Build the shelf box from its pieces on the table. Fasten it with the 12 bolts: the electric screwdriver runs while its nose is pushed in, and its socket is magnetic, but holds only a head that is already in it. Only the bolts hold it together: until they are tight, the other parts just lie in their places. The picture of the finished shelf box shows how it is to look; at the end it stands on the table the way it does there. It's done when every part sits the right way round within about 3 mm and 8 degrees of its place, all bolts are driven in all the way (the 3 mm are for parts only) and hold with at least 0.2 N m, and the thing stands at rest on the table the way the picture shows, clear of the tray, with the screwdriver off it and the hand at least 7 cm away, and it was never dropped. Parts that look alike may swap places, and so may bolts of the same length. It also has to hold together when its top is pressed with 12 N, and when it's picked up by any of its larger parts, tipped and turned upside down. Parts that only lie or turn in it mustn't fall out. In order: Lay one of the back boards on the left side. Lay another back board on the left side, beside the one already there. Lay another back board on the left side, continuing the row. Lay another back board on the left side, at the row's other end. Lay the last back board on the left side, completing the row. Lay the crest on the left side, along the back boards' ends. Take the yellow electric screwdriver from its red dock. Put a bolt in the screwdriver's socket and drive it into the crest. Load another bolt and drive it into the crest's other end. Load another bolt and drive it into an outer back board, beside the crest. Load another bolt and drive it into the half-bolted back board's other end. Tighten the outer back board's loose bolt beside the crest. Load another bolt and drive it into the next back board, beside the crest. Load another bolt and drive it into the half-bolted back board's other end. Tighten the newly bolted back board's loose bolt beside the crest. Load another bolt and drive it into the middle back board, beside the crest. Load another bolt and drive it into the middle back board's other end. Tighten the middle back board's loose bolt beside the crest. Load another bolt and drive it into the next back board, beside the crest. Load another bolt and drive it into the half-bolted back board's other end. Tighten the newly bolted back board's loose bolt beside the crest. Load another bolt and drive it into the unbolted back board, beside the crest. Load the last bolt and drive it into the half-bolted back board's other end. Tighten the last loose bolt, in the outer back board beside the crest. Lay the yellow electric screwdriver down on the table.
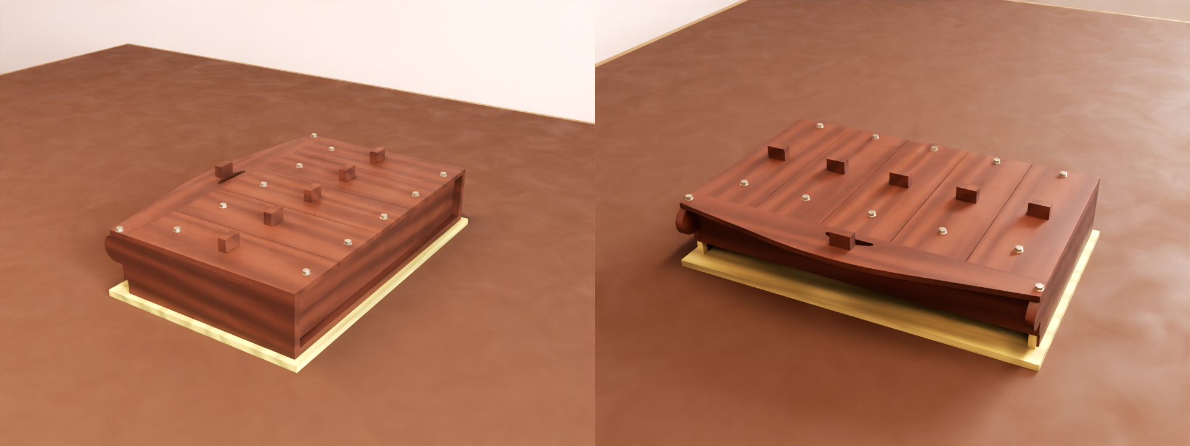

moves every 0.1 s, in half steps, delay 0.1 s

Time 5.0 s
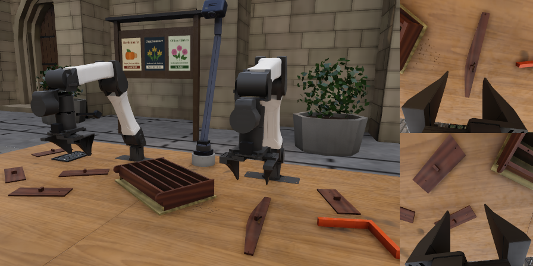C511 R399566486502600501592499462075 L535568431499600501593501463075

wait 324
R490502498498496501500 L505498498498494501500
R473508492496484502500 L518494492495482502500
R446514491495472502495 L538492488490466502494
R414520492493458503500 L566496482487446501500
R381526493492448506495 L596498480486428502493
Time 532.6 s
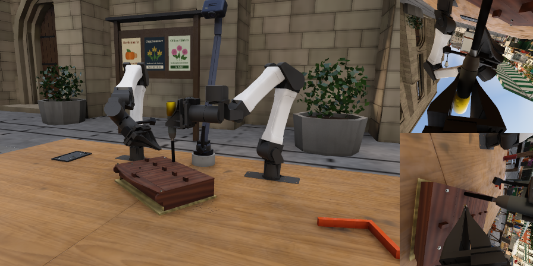C511 R465563505572559464555420476002 L472542503412502547453508412029

hold
L526602510520500456500
L512550503510500478500
L504508498501498497500
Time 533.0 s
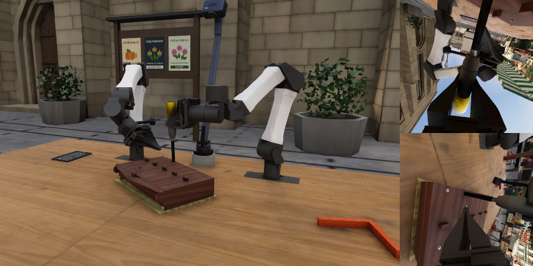C511 R465563505572559464555420476002 L472542503412502547454508412029

L502478499495496509500
L502466499491494515500
L500470500491492515500
L498462496490492517500
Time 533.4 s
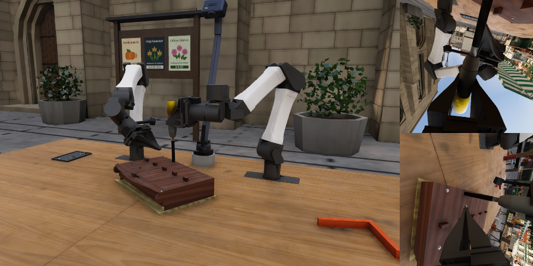C511 R465563505572559464555420476002 L472540503412500547453507412029

L496442495488492523500
L492422492485494531500
L492406492481496537500
L493396494478496540500
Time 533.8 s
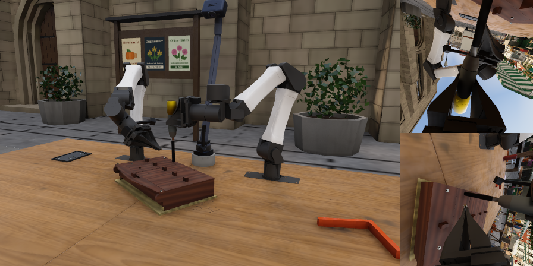C511 R465563505572559464555420476002 L472539503411500545455507411029

L493390494477496543500
L493386494478496545500
L494382496476496545500
L494378496477496547500
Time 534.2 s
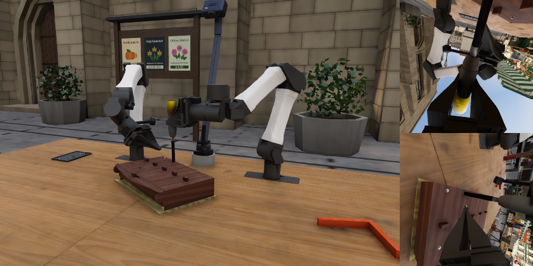C511 R465563505572559464555420476002 L472539503411499545455506411029

L494376496475496548500
L494374496476496550500
L494382496476496545500
L494398496
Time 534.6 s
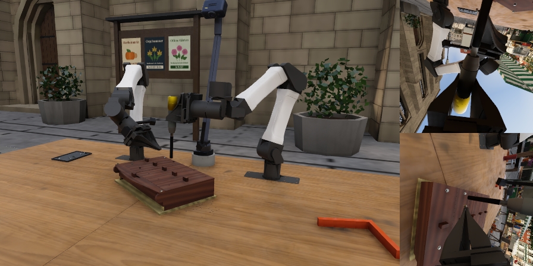C511 R465563505572559464555420476002 L472534503411495545455500410029

L495410498
L498416501
L506422504484500529500
L515426509485502526500
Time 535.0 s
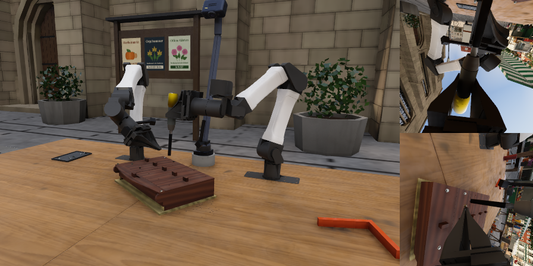C511 R465563505572559464555420476002 L472533502411493544456498410029

L523430514486504523500
L526438515487506519500
hold
L515458509490504513500
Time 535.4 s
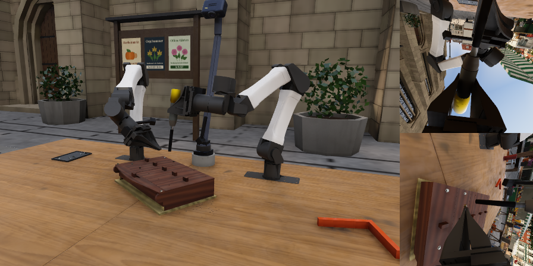C511 R465563505572559464555420476002 L474529504411491545455494411029

hold
hold
hold
hold
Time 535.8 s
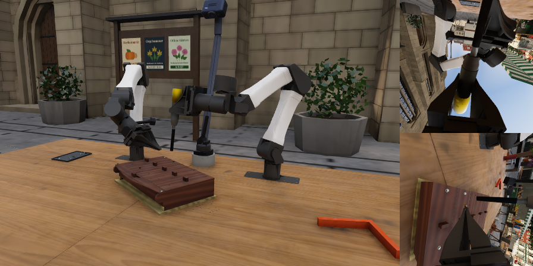C511 R465563505572559464555420476002 L475529504412492546454495411029

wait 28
R495500493498506501500 L497454497490500517500
R484502483499514503500 L485446487489500520500
R468502466499528503500 L467438475487500521500
R446502447497542503500 L446434462485498522500
R423502433497556503500 L423430444
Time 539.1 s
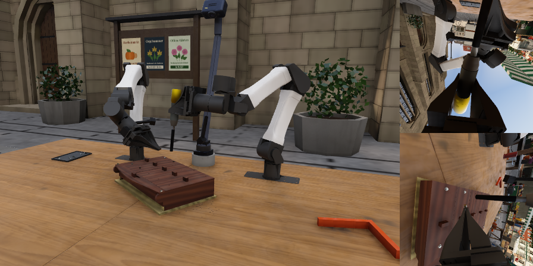C511 R463563504570560461554420474002 L474529504412493547453496412029

R405502428497564503500 L408434429485496522500
R398500431496566502500 L397446419485496522500
R399498439496564502500 L391460410487496519500
R412498453496554502500 L398472416490496517500
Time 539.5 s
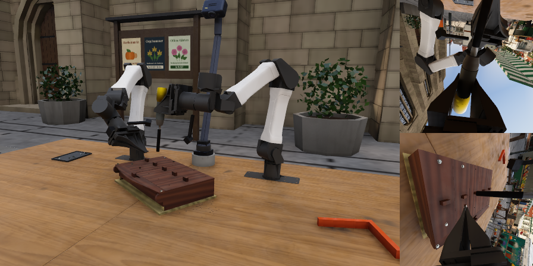C511 R451563495557560444545420460002 L461528495411494545455496411029

R434500468498540501500 L414482429493498514500
R454500481498526501500 L436482445495500513500
R474502490 L457478462495502513500
L474470474
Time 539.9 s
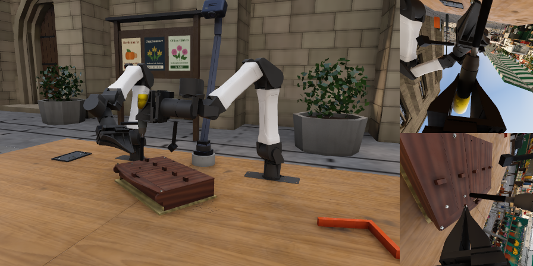C511 R442563490546560434538420453002 L449534485410496543456500410029

R493504499 L483460481
L487454486491502519500
hold
hold
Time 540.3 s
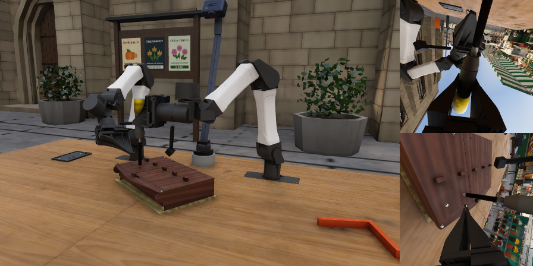C511 R441563490545560434537420453002 L447537484410497544456502410029

hold
hold
hold
hold
hold
hold
hold
hold
hold
hold
L491446489
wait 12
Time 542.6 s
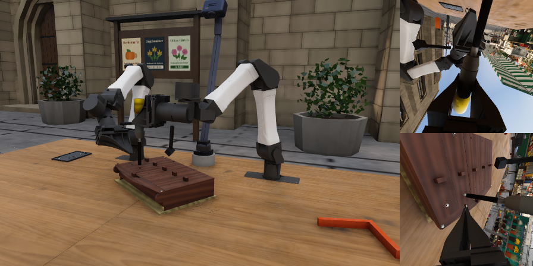C511 R441563490545560434537420453002 L447536484410497544456502410029

L491448489
R497500499498502501500 L490466493493500514500
R502498499498500501500 L489486496495500509500
R502496499 L489492496
R502496499500498500500 L489494494496500506500
L489496496496500506500
L491496495498500505500
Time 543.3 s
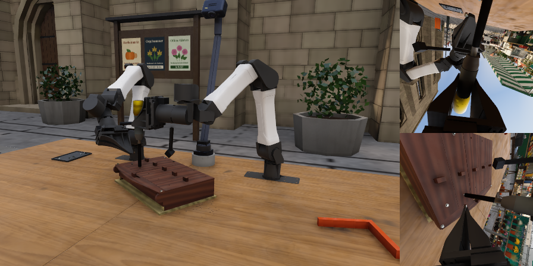C511 R442563490545560434537420453002 L447538484410498544456504410029

L494504496499500503500
L496514495501500497500
L498514490501498497500
L499514483
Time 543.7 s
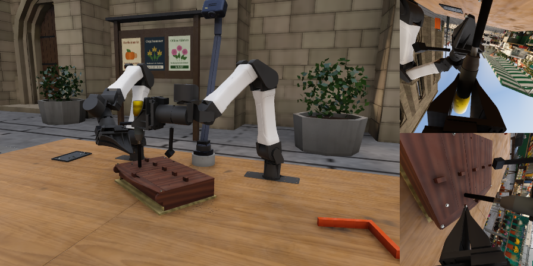C511 R442563490545560434537420453002 L447539484410498544456504410029

L500514480499498498500
hold
L500514480
hold
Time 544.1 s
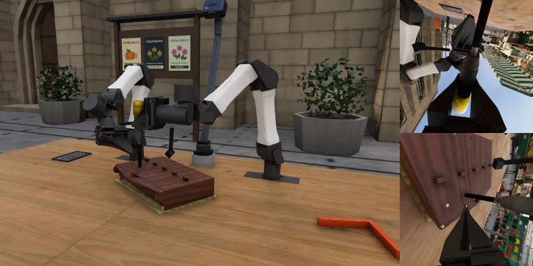C511 R442563490545560434537420453002 L447539483410498544456504410029

L498512486500498500500
hold
hold
hold
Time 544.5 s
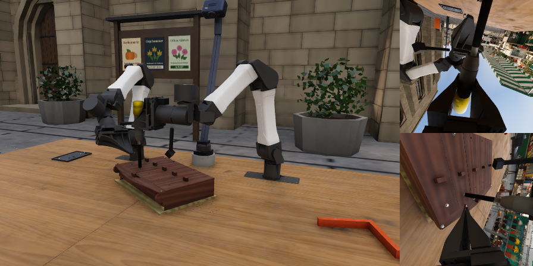C511 R442563490545560434537420453002 L447539483410498544456504410029

hold
hold
hold
hold
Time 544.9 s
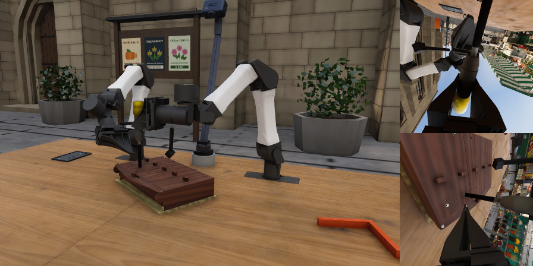C511 R442563490545560434537420453002 L447539483410498544456504410029

hold
hold
hold
hold
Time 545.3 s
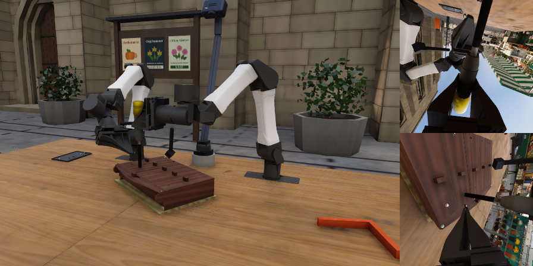C511 R442563490545560434537420453002 L447539483410498544456504410029

hold
hold
hold
hold
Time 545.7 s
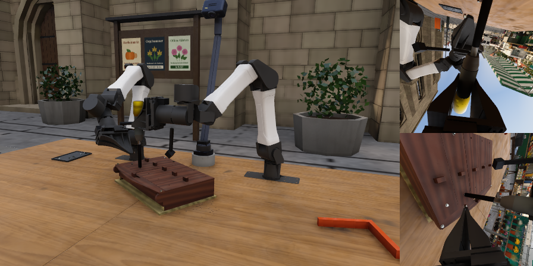C511 R442563490545560434537420453002 L447539483410498544456504410029

hold
hold
L495514489499496498500
L499534492502496490500
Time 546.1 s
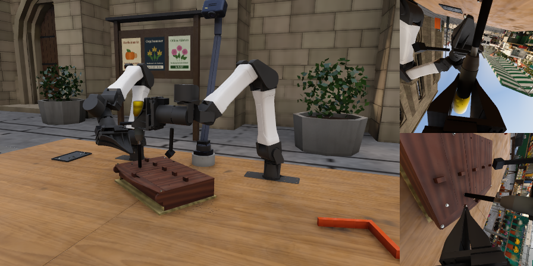C511 R442563490545560434537420453002 L447539483410498544456504410029

L504576498511496475500
L511614504520498461500
L521646513529500448500
L527662517535500441500
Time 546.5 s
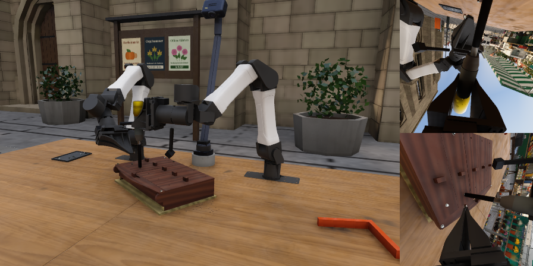C511 R442563490545560434537420453002 L447539483410499544456504410029

L527660517535500441500
L529658516
L529654516
hold
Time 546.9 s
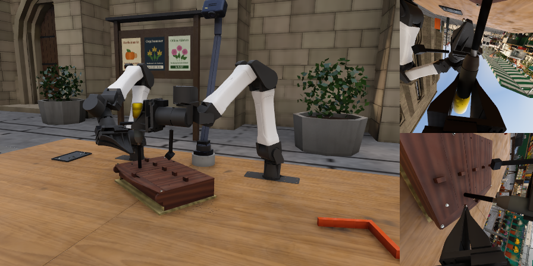C511 R442563490545560434537420453002 L447541483410500544456506410029

hold
L529652516
hold
L529654516
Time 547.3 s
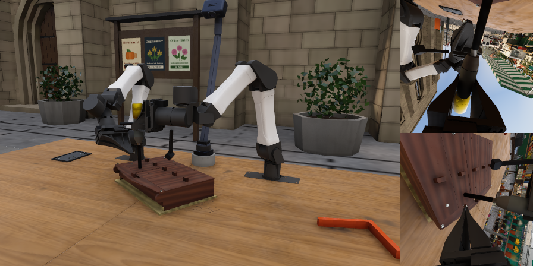C511 R442563490545560434537420453002 L447541483410500544456506411029

hold
hold
hold
hold
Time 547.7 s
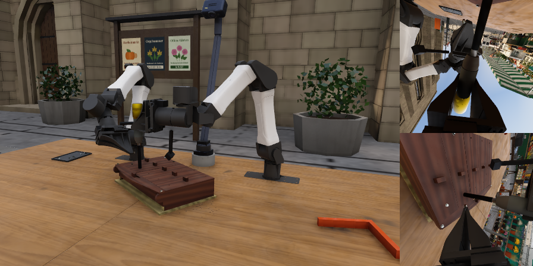C511 R442563490545560434537420453002 L447542483410500544456506411029

hold
L531652515533500442500
hold
hold
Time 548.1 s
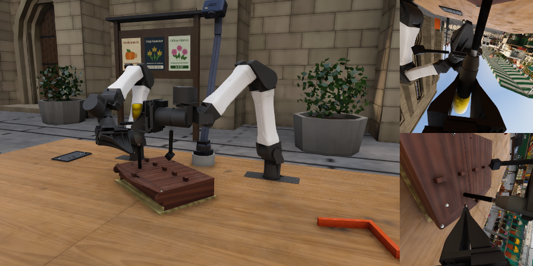C511 R442563490545560434537420453002 L447542483410500544456506411029

L530652518
hold
L530652518532500444500
hold
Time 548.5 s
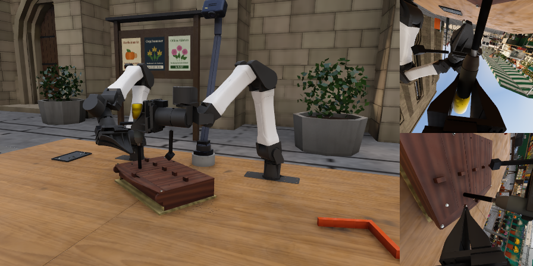C511 R442563490545560434537420453002 L446542483410500544456506410029

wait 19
L528642514529500448500
L517584508519500468500
L506520499505498491500
L504474500496496506500
L505438502489494520500
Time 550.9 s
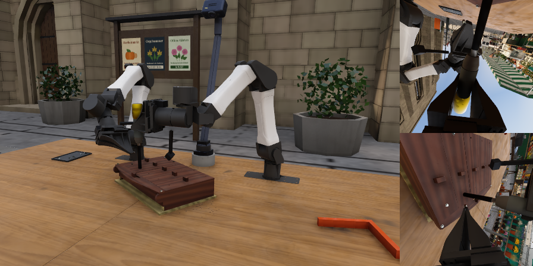C511 R442563490545560434537420453002 L446541483410500544456506410029

L505438502489492520500
L504438500489492520500
L504420498485492526500
L500400496481494532500
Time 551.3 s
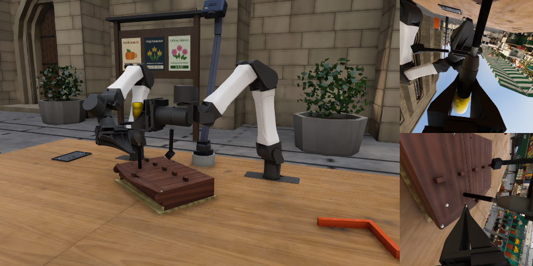C511 R442563490545560434537420453002 L446539483410499543457505410029

L503382497477496538500
L503366497475496544500
L504356498473496547500
L504348498472496550500
L504340500471496552500
L504338500469496553500
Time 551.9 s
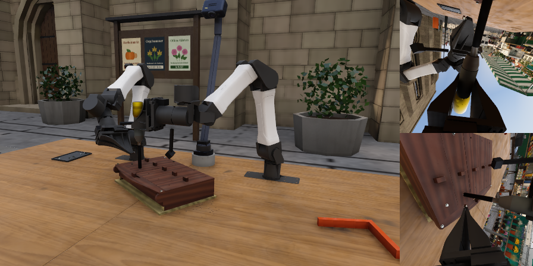C511 R442563490545560434537420453002 L447538483409497542458503409029

L508358503474498546500
L511386506480500535500
L517410508484500524500
L520424511488502518500
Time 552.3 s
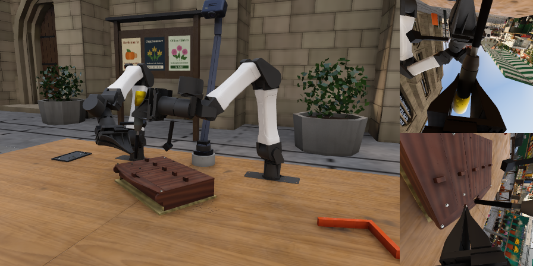C511 R442563490545560434537420453002 L447530483410491542458495409029

L521428513
hold
L515440509489502516500
L512446508
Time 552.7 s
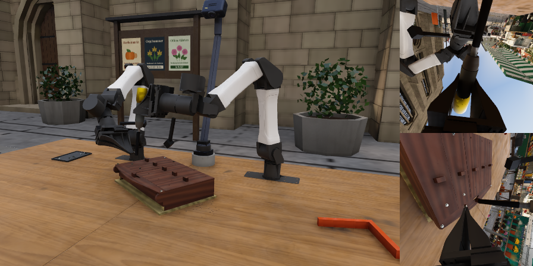C511 R442563490545560434537420453002 L448527484410491542458494409029

hold
hold
hold
hold
hold
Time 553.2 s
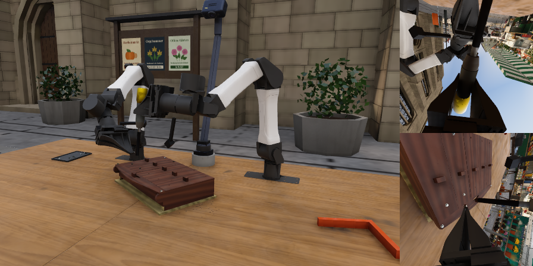C511 R442563490545560434537420453002 L449528484410492543458495410029

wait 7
R502496499499500498500 L509442505
R501492497506506489500 L491434489494490522500
R499486494516514476500 L468424468503476527500
R491484489532526458500 L445412443515458535500
R480484480546538441500 L423400420529440542500
R466484471558550424500 L411396408541432548500
R453484464565560415500 L413392405552428554500
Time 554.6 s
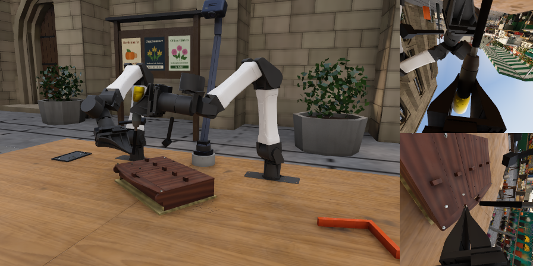C511 R440563489546561435525421444002 L445526480406487532468500405029

R441488460570566406500 L423392409554430559500
R431490456574572400500 L437392416553436562500
R420494457573572398500 L451404432548446560500
R413498457570572400500 L462418449539458553500
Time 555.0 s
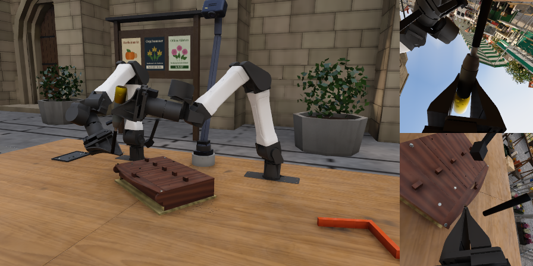C511 R432564484550562439480440423002 L432525469403475499496521402029

R412504464562566407500 L472432466526472545500
R417506471554558419500 L479444481514484537500
R431506478540546437500 L485444491505492531500
R449502483527532453500 L490440498499496529500
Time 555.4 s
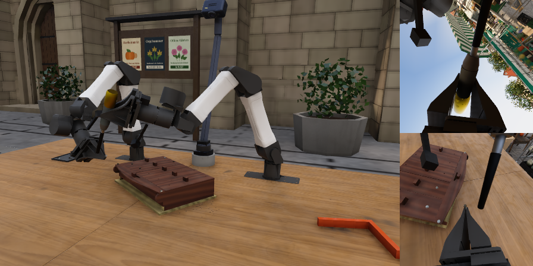C511 R419566479555558440439480424002 L426527464407469478510537408029

R468498488 L495430504
hold
R490492493503506488500
hold
